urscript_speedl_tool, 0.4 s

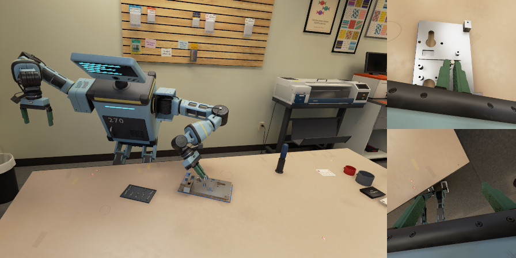R -722 440 1024, 0 100 0, -100 0 7, 110. L 97 654 977, 64 71 -29, -41 0 -91, 8. Base. Camera 731, 3 38 92, 100 -7 0

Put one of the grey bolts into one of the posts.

speedl(in_tool([0.000, 0.000, 0.000, 0.00, 0.00, 0.00]), a=5) # right
rq_move(0) # right
speedl(in_tool([0.005, 0.003, 0.008, -0.11, -0.03, -0.11]), a=5) # left
rq_move(242) # left
set_base([0.000, 0.000, 0.000])
